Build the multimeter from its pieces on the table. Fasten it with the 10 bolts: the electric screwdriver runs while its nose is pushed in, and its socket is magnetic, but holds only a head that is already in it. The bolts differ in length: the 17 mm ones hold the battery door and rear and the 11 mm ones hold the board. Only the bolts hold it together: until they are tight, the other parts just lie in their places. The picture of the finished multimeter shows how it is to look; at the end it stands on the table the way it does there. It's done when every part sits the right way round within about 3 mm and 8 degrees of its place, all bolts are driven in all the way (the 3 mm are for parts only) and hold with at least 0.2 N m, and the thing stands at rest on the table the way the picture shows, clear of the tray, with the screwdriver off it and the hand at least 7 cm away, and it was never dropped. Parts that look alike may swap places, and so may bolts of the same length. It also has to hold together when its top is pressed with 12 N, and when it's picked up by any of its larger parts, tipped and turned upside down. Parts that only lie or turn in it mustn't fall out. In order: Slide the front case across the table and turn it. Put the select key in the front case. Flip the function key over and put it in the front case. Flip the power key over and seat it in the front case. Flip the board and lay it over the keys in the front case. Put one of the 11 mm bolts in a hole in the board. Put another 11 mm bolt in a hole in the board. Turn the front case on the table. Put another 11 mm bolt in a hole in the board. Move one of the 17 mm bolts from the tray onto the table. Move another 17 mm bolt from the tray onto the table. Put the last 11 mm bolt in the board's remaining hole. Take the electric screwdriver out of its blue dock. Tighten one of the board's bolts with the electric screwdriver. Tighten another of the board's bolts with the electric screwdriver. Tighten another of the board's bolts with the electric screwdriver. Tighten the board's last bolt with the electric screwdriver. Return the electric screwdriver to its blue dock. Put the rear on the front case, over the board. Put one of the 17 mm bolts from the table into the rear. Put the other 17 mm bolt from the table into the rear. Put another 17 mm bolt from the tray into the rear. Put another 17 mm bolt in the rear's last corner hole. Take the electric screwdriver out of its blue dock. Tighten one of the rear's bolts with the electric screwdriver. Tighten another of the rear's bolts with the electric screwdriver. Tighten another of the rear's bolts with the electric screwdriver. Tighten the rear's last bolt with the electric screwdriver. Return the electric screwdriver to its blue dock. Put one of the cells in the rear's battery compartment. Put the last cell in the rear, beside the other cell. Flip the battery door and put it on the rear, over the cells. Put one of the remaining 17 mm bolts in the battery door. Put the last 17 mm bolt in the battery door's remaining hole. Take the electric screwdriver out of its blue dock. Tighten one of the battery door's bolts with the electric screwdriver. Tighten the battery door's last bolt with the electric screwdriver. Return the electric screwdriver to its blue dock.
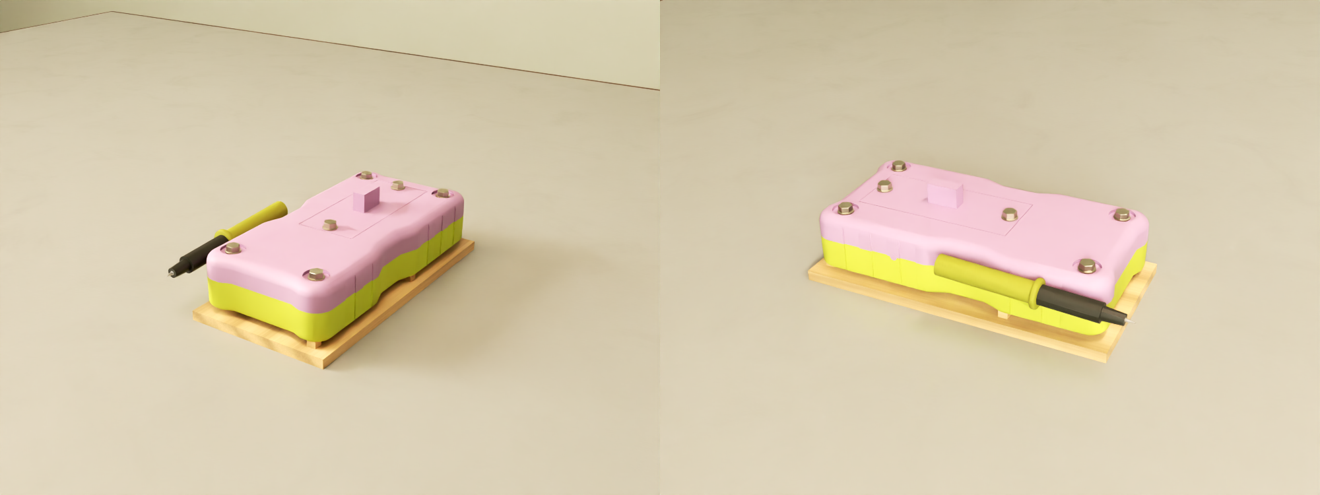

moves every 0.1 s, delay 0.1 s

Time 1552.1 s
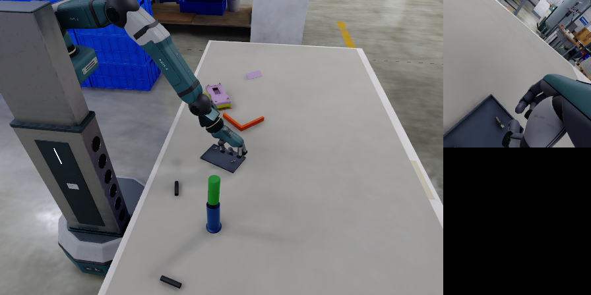C541 R509687453501600503590500457006t517532606i518562608m506544574e428569484

hold
hold
hold
hold
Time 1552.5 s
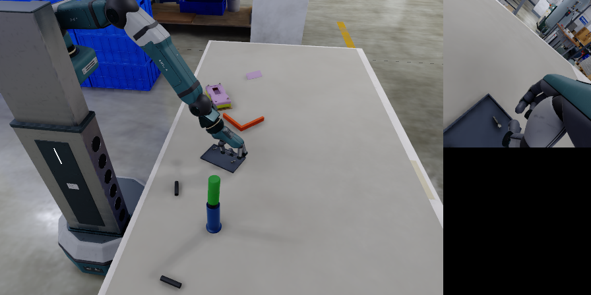C541 R509687452501600502590500457006t517532606i518562608m506544574e427569484

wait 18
R500503501499500499500
R501511505497498495500
R502519507496497493500
R502522506496498494500
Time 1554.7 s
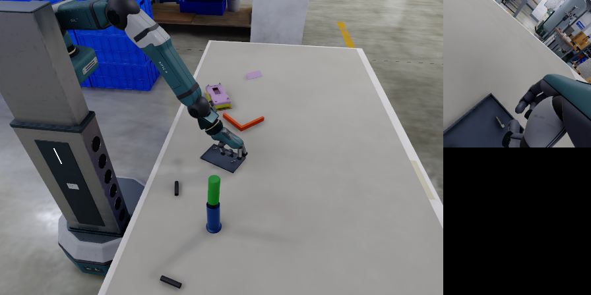C541 R510689453504600501591497458006t517532606i518562608m506544574e428570484

R502519504498498496500
R501511502499499498500
R500503501
hold
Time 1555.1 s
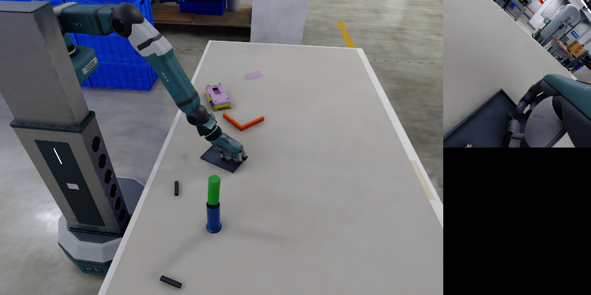C541 R511696454510599497591490460006t517532606i518562608m506544574e429576484

hold
hold
R500502500
R500504500
R500504500
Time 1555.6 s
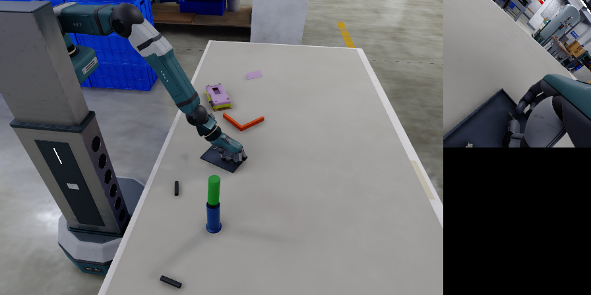C541 R511697454510599497591490460006t517532606i518562608m506544574e429576484

hold
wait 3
Rt501499501
Rt500504501i500495500
hold
